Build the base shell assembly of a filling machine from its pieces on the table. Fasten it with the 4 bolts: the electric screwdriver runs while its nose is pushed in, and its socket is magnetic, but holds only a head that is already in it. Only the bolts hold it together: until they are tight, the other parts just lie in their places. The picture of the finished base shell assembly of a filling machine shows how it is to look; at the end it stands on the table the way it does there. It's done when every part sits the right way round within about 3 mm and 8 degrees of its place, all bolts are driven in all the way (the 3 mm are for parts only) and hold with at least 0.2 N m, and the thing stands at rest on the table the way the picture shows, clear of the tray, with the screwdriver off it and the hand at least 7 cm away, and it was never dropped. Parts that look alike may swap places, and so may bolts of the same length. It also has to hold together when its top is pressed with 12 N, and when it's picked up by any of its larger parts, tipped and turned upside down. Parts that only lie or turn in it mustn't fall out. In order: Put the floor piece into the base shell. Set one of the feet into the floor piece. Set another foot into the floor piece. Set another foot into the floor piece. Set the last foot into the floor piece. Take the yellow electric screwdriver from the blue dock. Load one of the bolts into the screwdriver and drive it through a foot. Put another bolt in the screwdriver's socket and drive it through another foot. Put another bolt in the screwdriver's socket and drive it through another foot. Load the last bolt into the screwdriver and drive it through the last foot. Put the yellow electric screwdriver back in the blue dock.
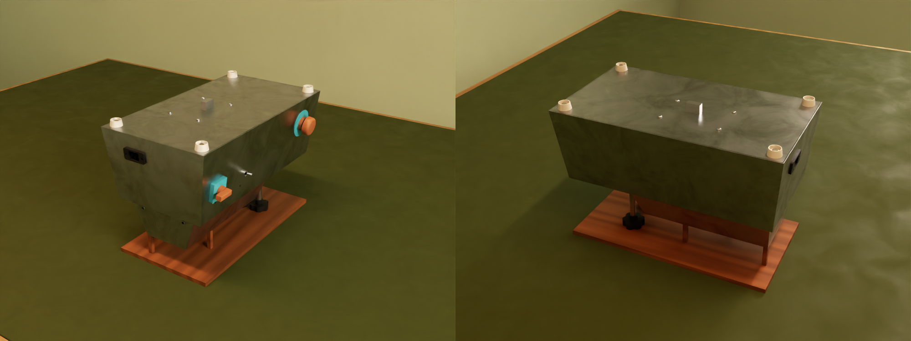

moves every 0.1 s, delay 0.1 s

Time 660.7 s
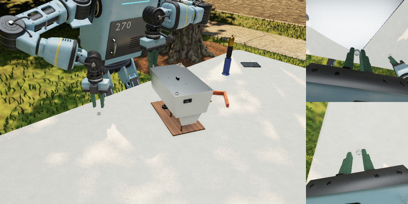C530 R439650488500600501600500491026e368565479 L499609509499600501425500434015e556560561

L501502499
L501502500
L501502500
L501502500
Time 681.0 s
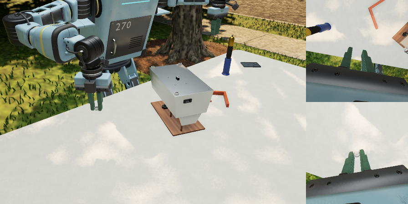C530 R451616429500600501600500491016e387558468 L579587568499600500425499434025e592552641

R509474458
R508476460
R508479464
R507484470
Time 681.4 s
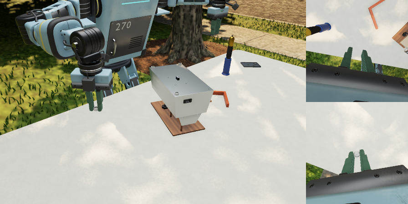C530 R455605411500600501600500491016e402555464 L579587568499600500425499434025e592552641

R505489478
R503493486
R501497494
hold
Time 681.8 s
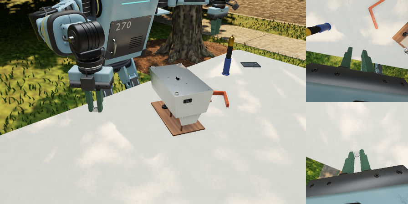C530 R457600402500600501600500491016e411553463 L579587568499600500425499434025e592552641

hold
hold
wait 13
B500501500
B500503500
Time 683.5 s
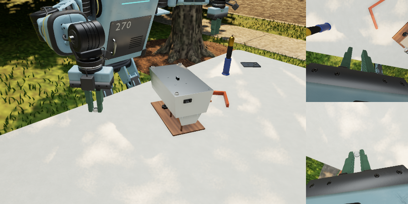C530 R457600402500600500600500491016e410553463 L579587568499600500425499434025e592552641

R501500500 B501506500
B502509500
B502512500
B502515501
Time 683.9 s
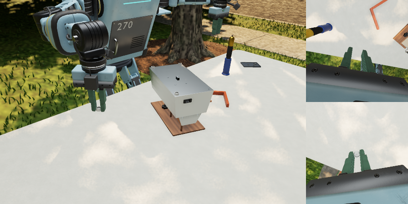C530 R461600404500600500600500491016e414553465 L582587570499600500425499434025e595552643

B503517501
B503520500
B503523500
B504525501
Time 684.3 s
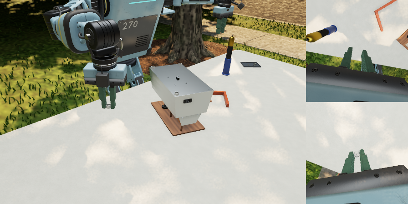C530 R468600409500600500600500491016e421553470 L590587575499600500425500434025e603552648

B505527501
B505529500
B505531500
B505533501
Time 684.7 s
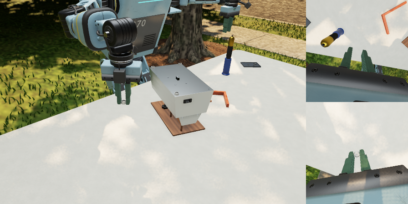C530 R480600416500600500600500491016e433553477 L601586582499600500425500434025e614552655

B505534501
B505535501
B506536501
B506538501
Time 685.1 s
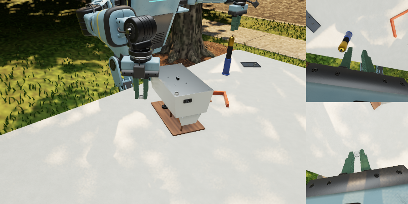C530 R493600424500600500600500492016e446553485 L614586591499600500425499434025e627552664

B506538500
B506539500
B506539501
B506539501
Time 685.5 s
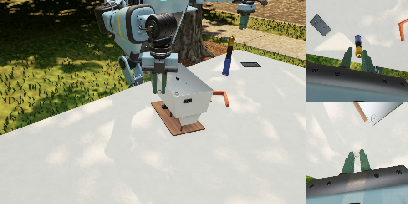C530 R509600434500600500600500492016e461553494 L629587600499600500425499434025e641552674

B506539501
B506538501
B506538501
B506537501
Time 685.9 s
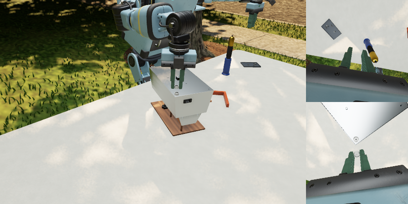C530 R524600443500600500600500492016e476553503 L644587610499600500425499434025e656552684

B506536501
B505535501
B505533500
B505531500
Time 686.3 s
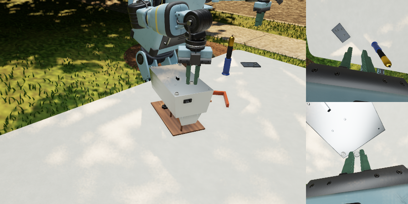C530 R537600452500600500600500492016e490553512 L657587619499600500425499433025e669552692

B505529501
B504527501
B504525500
B503523500
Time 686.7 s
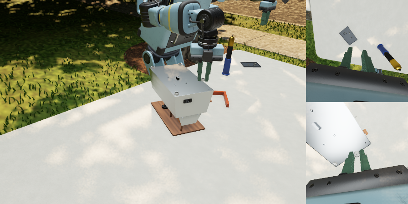C530 R548600459500600500600500492016e500553519 L667587626499600500426499433025e679552699

B503520501
B503517501
B503515500
B502513500
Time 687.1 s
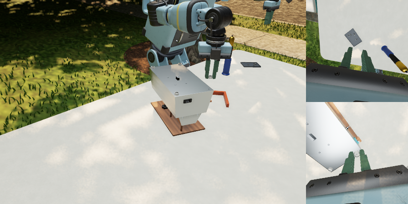C530 R555600463500600500600500493016e507553523 L674587630499600500426499433025e686552704

B501510500
B501506500
B500503500
hold
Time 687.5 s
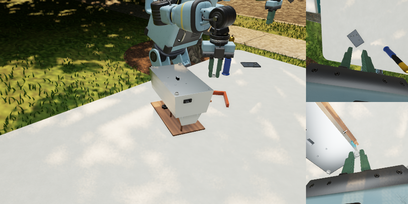C530 R558600465500600500600500493016e510553525 L677587632499600500426499433025e688552706

hold
hold
hold
hold
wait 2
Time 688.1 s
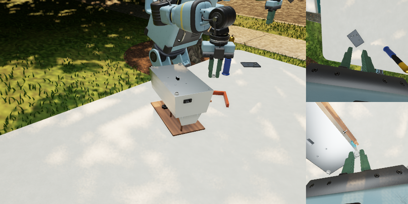C530 R557600465500600500600500493016e510553525 L676587632499600500426499433025e688552706

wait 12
R498501499
R493503494500501500500
R490506491
R493509493500501500500
R497510496
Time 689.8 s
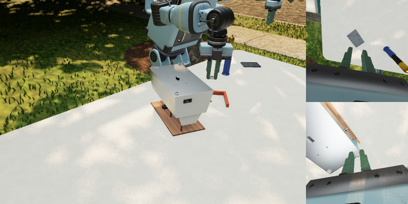C530 R554602462500600500600500491016e510554525 L676587632499600500426499433025e688552706

R500506498
hold
R500500500
hold
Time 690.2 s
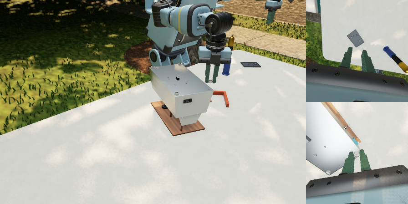C530 R554604461500600500600500491016e510555525 L677587632499600500426499433025e688552706

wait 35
R500502499
R499503498
R499503498
R499503497
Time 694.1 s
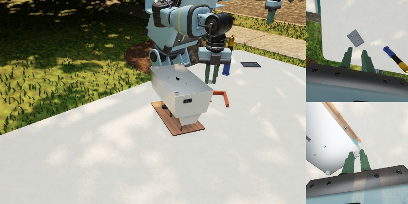C530 R554605461500600500600500491016e511555525 L677587632499600500426499433025e688552706

R499504497
R499504497
R499504496
R499504496
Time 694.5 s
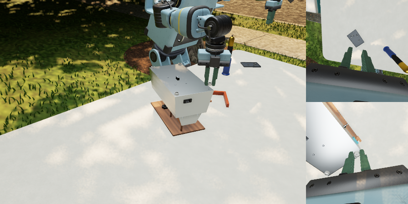C530 R554607460500600500600500491016e513555525 L677587632499600500426499433025e688552706

R499504497
R499504497
R499504499
R500504500
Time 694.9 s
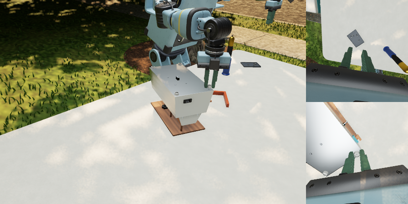C530 R553609458500600500600500491016e514556525 L677587632499600500426499433025e688552706

R500504501
R500503501
R500502501
R500502501
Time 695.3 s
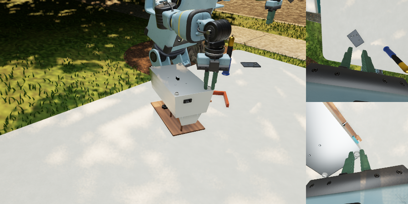C530 R553610459500600500600500491016e514557525 L676587632499600500426499433025e688552706

R500502501
R500502501
R500502501
R500500500
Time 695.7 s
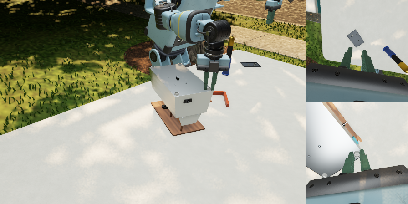C530 R553611459500600500600500491016e513557525 L676586632499600500426499433025e688552706

hold
hold
hold
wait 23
R500500500500500500510
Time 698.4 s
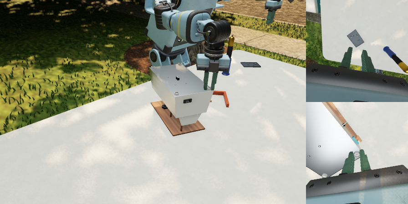C530 R553611459500600500600500491016e513557525 L677587632499600500426499433025e688552706

hold
hold
hold
R500497500500500500503
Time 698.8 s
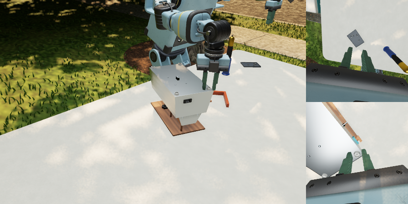C530 R553611459500600500600500491026e513557525 L677587632499600500426499433025e688552706

R500489500500501500500
R502481504500504500527
R506478514501511500500
R511480525501516500500
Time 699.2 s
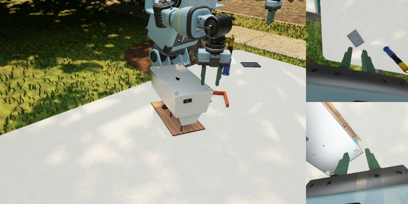C530 R554604462500600500599500483056e511555525 L677587632499600500426499433025e688552706

R516488537500519500500
R520495545500520500500
R520497547501520500500
R519497548501520500500e488501502
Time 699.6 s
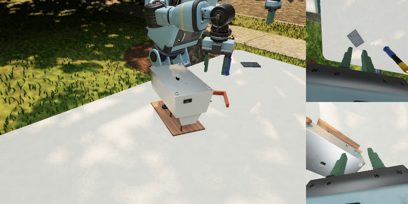C530 R562600480500600500589500455056e501556526 L676587632499600500426499433025e688552706

R521497550501521500500
R521496550501521500500
R522497552501520500500
R522497551501520500500e506501499
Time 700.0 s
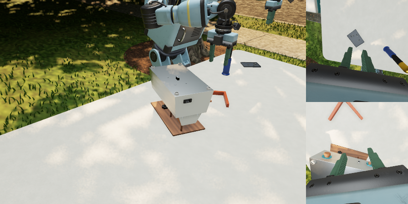C530 R571598501500600500571500430056e499557526 L676587632499600500426499433025e688552706

R523498551501520500500
R523498550501520500500
R522497549501520500500
R520497549501521500500
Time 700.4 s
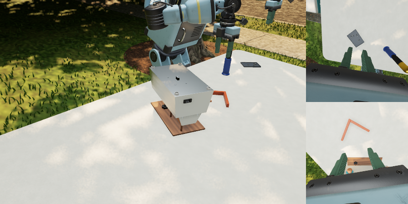C530 R581597523500600500547500412056e506558525 L676587632499600500426499433025e688552706

R520497548501521500500e522499498
R520497548501520500500
R521496549500520500500e529491500
R521495550500520500500e532487502
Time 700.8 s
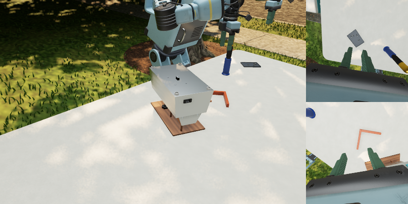C530 R590595545500600500517500402056e517557525 L676586632499600500426499433025e688552706

R520495548501520500500
R520497548501520500500
R520497548500520499500e539492507
R520496548500520499500e538482510
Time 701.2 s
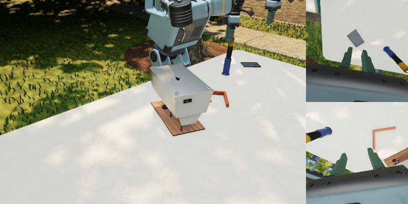C530 R599594566500600500487500401056e534553527 L677587632499600500426499433025e688552706

R520495548501521500500
R521494546501521500500
R521497547501520500500e542492520
R521495544500519499500
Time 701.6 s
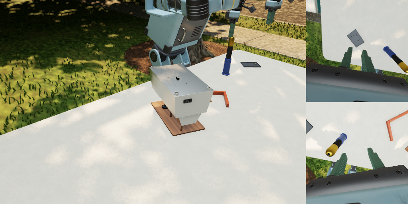C530 R608591587499600500457500410056e552548535 L677587632499600500426499433025e688552706

R518497539500517500500
R514498533501514500500
R510499524501510499500
R506499514500506499500
